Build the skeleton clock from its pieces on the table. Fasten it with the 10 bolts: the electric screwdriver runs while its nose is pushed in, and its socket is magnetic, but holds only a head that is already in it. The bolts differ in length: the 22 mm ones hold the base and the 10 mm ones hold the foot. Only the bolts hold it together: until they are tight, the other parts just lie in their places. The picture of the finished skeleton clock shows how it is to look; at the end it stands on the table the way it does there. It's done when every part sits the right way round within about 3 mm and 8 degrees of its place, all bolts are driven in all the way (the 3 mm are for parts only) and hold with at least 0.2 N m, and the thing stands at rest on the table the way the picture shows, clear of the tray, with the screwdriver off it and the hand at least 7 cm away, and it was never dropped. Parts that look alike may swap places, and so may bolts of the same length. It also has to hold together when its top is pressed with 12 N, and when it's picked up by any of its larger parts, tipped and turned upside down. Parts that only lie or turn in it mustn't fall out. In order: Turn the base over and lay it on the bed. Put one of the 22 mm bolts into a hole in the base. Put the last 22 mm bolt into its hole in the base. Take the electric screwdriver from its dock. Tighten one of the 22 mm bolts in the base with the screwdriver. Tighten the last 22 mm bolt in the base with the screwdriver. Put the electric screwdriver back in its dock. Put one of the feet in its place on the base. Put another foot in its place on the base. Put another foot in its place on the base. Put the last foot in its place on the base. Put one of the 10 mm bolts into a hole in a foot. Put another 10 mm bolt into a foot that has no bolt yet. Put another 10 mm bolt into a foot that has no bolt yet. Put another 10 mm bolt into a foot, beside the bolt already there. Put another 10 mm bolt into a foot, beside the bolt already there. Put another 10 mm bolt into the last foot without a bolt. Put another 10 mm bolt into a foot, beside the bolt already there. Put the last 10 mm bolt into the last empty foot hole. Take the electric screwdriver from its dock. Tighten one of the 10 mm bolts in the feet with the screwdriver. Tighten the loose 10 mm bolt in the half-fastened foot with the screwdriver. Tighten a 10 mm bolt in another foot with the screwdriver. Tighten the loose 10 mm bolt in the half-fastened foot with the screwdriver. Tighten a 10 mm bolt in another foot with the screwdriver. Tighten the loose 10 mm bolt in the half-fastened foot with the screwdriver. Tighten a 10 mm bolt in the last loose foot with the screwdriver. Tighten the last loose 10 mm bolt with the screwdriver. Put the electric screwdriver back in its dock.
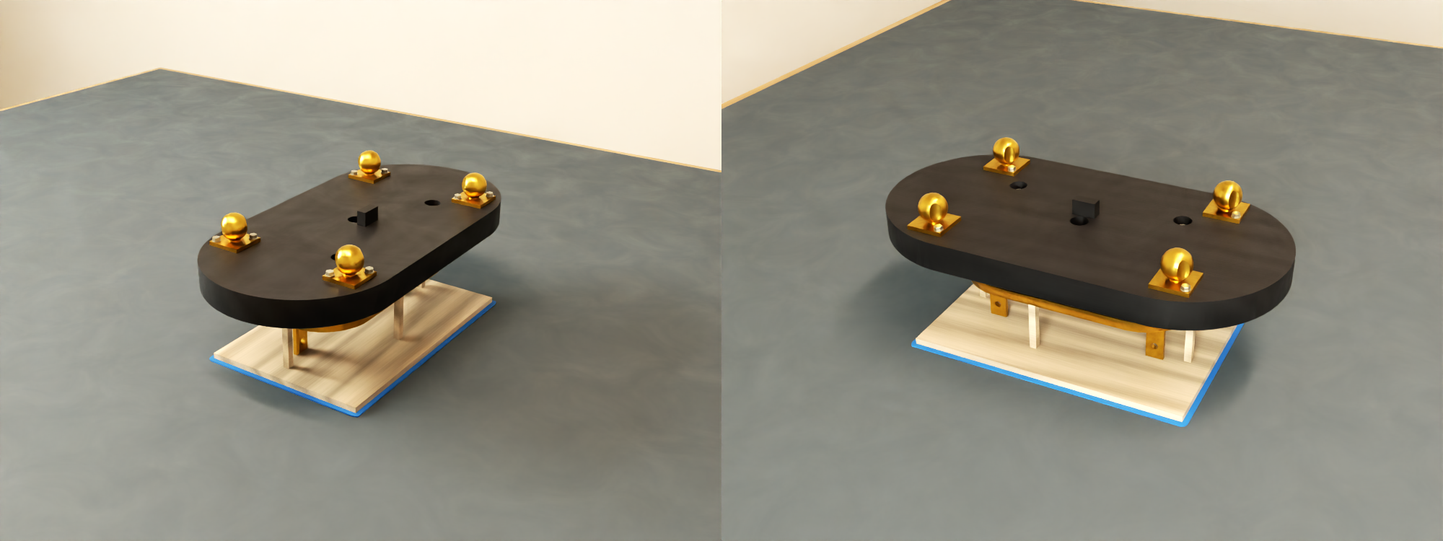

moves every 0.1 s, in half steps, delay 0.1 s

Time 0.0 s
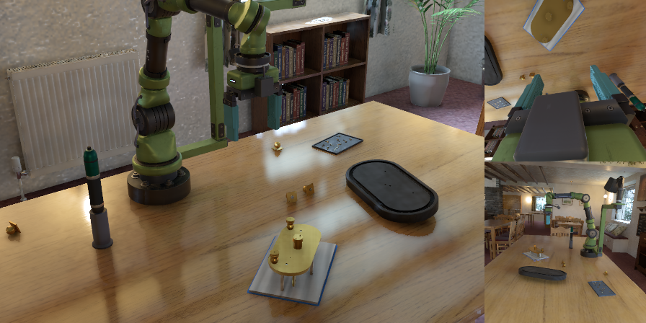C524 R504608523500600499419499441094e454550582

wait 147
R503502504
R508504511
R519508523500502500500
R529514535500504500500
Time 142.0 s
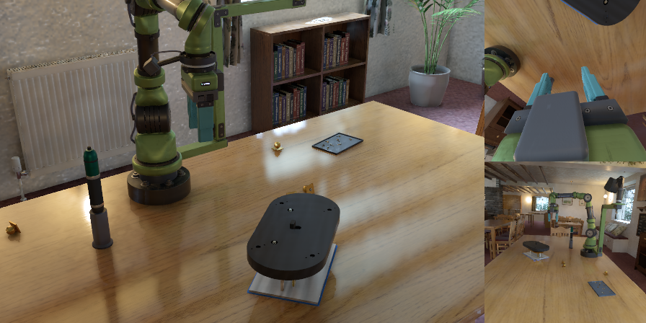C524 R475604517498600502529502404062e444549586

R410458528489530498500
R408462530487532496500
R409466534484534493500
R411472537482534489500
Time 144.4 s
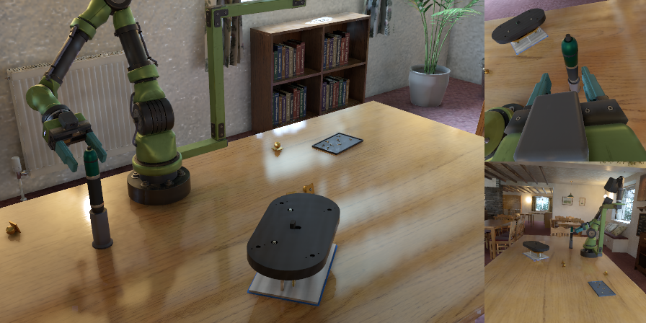C524 R413634542561548437428500431062e417555622

R498528478500486500500
R500516488
R501506496500498502500
hold
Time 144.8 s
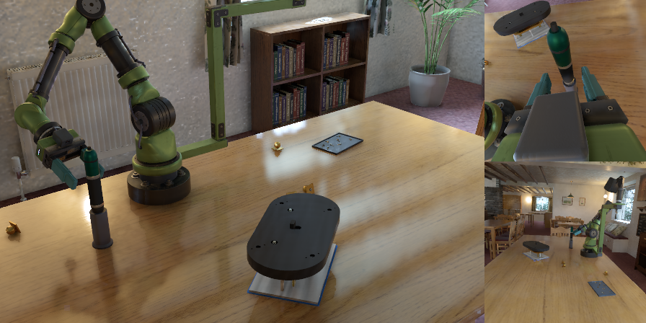C524 R413640537568547444436500423062e402561620

hold
hold
R500500500
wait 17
R502500498
R509504492
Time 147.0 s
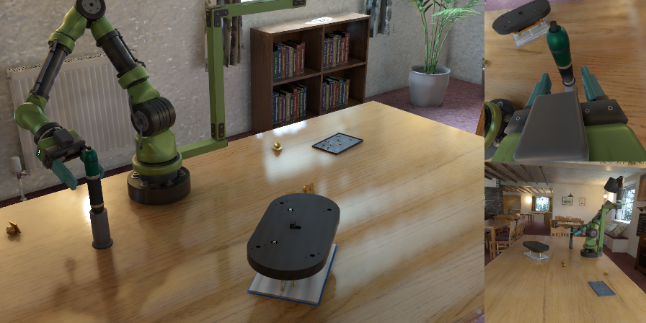C524 R413640537567548444436499423062e402561620

R517510484
R528518476500500498500
R535522471
R534520473
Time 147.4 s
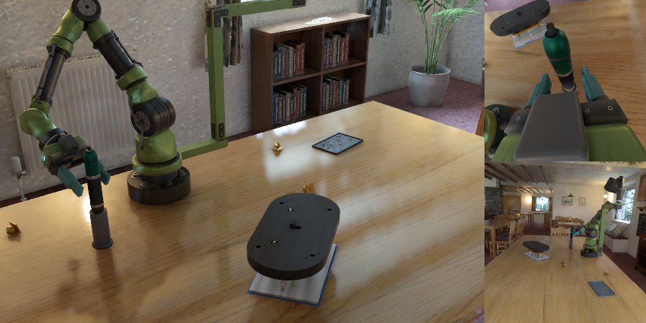C524 R417643532568547444436500423062e400562618

R526516479
R516510487
R509506492
hold
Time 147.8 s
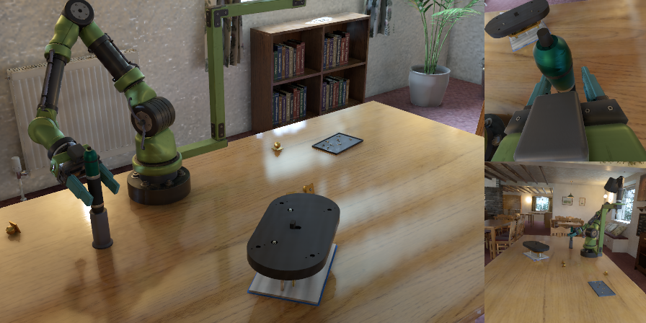C524 R422646528568547444436500423062e395564615

hold
R500500500500500500460
R500500500500500500460
R500500500500500500460
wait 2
R500500500500500500460
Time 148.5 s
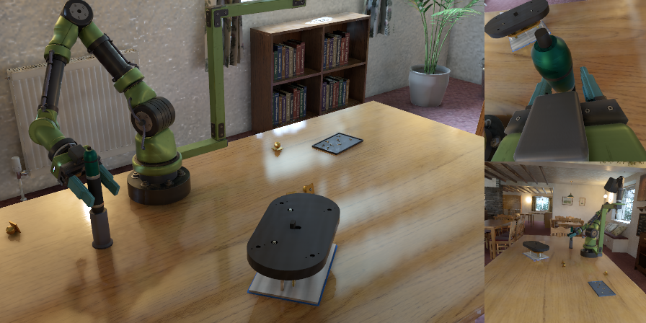C524 R423646528568547444436500423051e395565615

R500500500500500500464
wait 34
R500498502
R500494502
R500486500e516486497
